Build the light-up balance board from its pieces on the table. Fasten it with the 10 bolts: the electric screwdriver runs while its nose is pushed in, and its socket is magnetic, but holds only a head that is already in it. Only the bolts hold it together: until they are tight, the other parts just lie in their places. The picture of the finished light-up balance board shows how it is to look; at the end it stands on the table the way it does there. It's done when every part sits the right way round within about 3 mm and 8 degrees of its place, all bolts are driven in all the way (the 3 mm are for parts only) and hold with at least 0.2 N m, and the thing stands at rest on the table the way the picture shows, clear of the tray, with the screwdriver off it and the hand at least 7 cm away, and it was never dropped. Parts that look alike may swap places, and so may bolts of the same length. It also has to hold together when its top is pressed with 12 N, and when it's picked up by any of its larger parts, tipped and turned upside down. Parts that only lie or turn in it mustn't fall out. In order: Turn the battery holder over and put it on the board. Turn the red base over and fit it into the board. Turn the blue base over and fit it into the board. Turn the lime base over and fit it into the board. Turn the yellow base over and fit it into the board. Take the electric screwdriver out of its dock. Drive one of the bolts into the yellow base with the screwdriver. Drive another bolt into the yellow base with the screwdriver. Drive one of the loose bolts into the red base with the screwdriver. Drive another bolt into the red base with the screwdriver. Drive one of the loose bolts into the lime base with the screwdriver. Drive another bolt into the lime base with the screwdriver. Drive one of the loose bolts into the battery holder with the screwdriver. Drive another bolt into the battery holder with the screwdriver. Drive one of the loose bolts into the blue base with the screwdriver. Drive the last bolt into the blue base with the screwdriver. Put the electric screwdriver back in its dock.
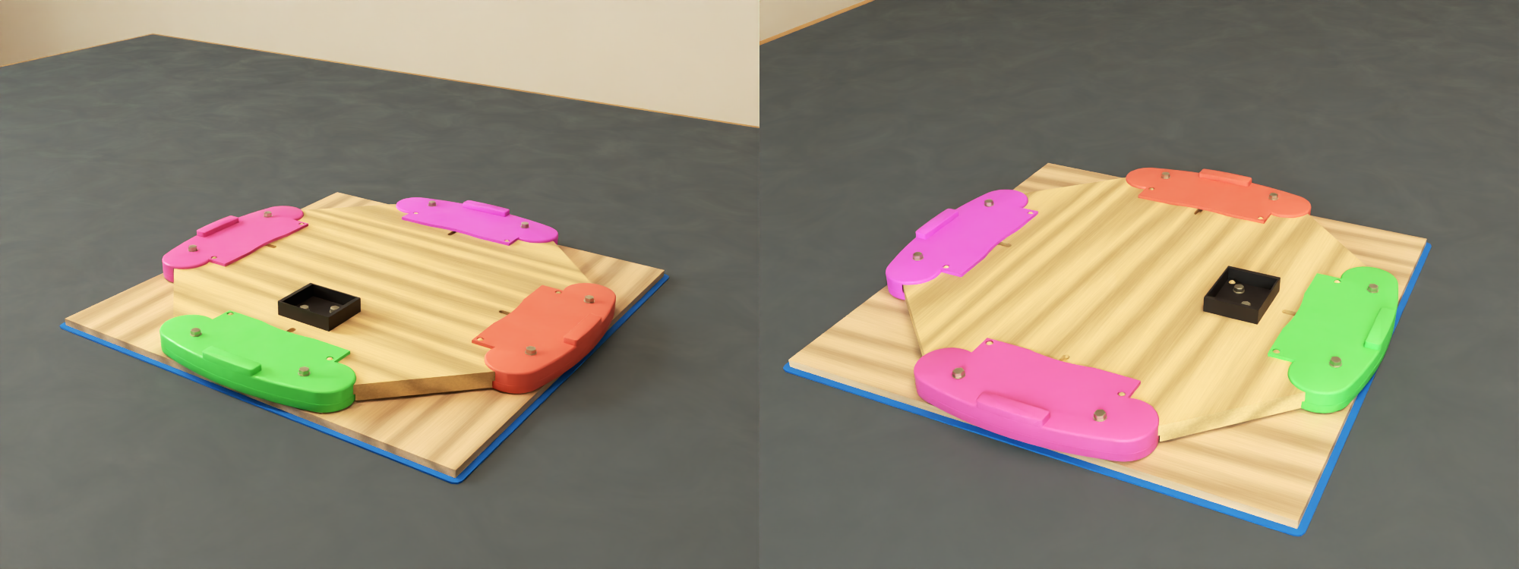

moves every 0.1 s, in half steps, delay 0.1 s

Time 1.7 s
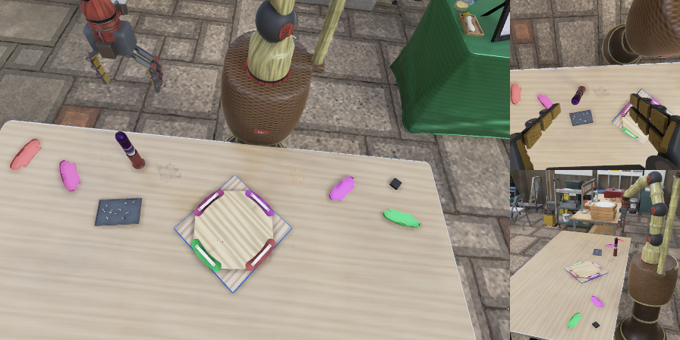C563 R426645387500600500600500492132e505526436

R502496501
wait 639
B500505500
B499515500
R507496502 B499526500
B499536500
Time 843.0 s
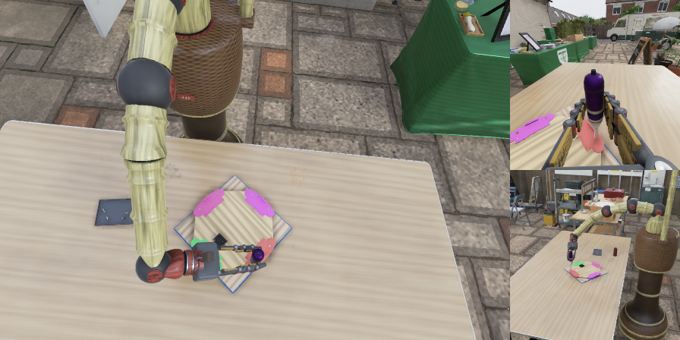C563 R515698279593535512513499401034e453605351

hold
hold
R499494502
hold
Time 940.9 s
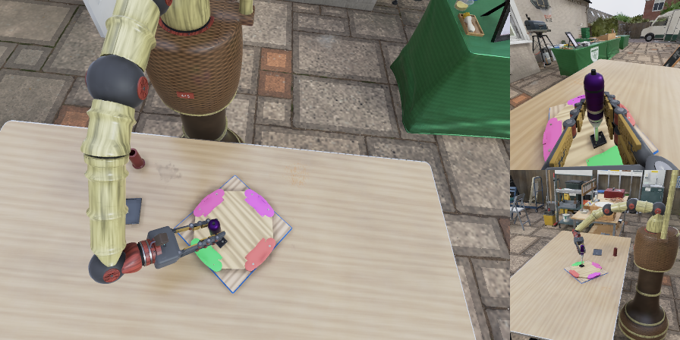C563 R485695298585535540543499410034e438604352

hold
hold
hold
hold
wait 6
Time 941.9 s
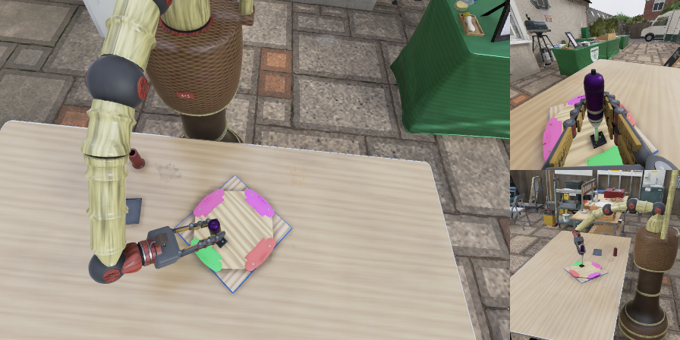C563 R485695298585535540543499410034e438604352

hold
R497496505
R497500505
R499504502
R499504502
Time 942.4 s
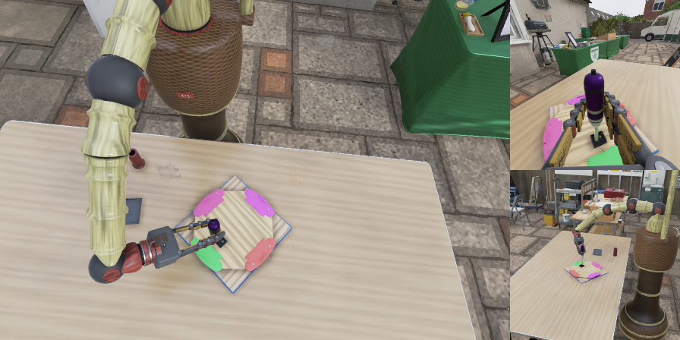C563 R484696298585535540543499410034e438605352

R499504504
R497502505500500500500
R497500503
R498498500
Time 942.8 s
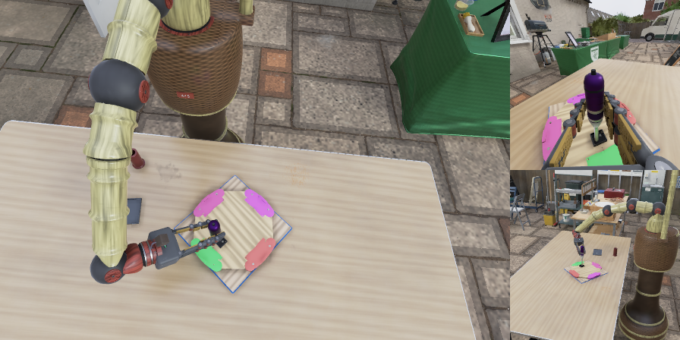C563 R484698298585535540543500410034e438607352

hold
R501498504
R501494506
R498494507
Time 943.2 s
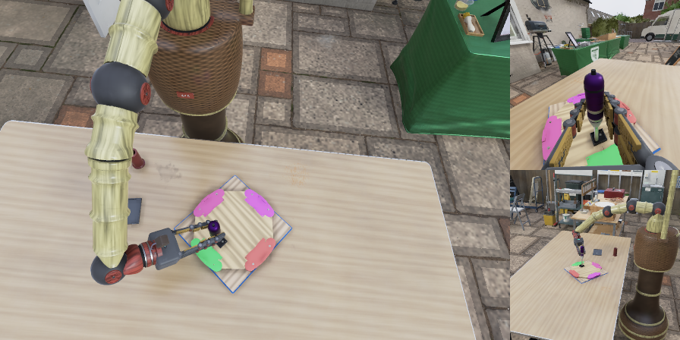C563 R484698298585535540543500410034e438609353

R495494505
hold
R499496502
hold
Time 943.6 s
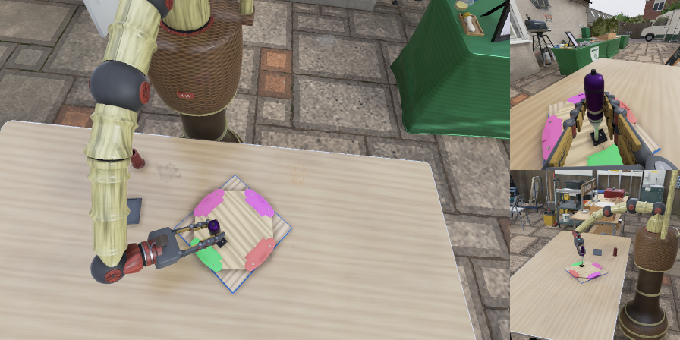C563 R484698298585535540543499410034e438608353

hold
hold
hold
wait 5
R499498504
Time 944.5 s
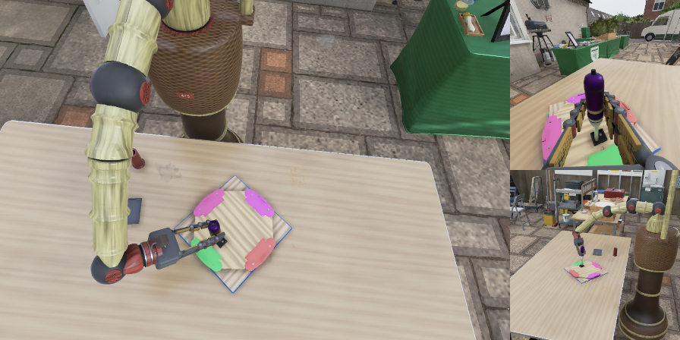C563 R484699298585535540543500410034e438608353

R499500504
R499502504
R499502504
R499504504
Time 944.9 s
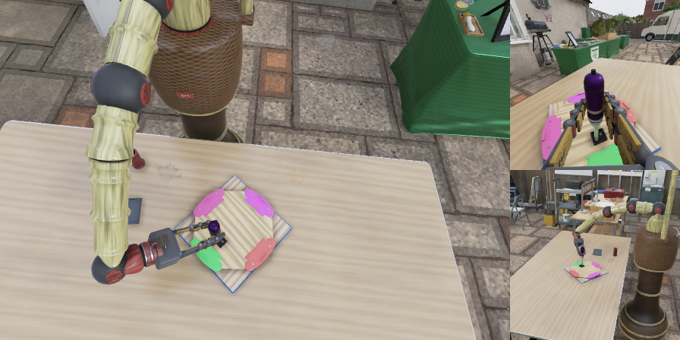C563 R484699298585535540543500410034e438609353

hold
hold
hold
hold
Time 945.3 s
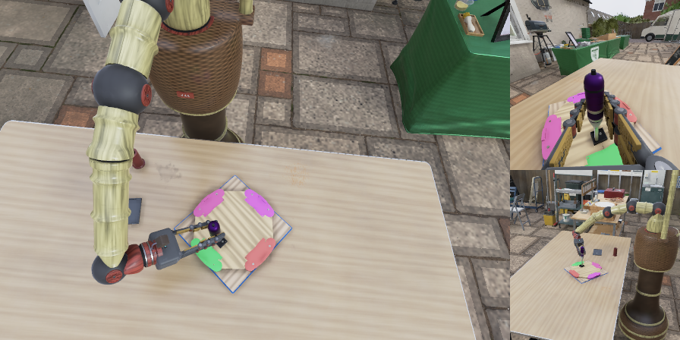C563 R484700298585535540543500410034e438611353

hold
hold
hold
hold
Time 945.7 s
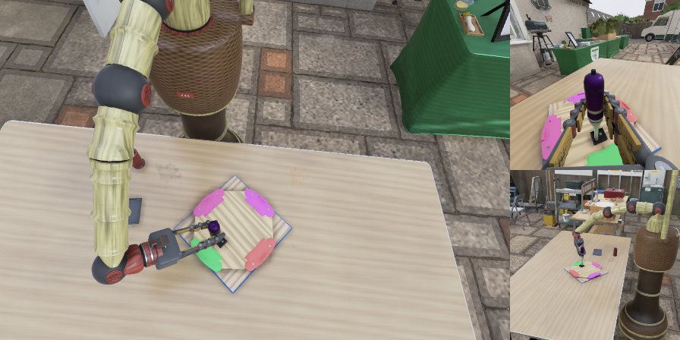C563 R484700298585535540543500410034e438611353

hold
hold
hold
R499502504
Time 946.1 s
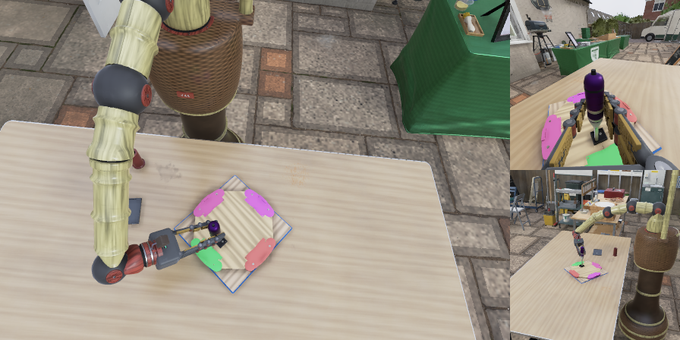C563 R484700298585535540543500410034e438611353

hold
hold
hold
hold
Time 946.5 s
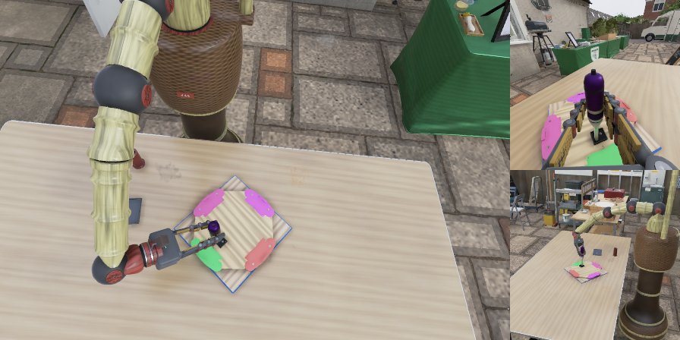C563 R484700298585535540543500410034e438611353

hold
R501502504
hold
hold
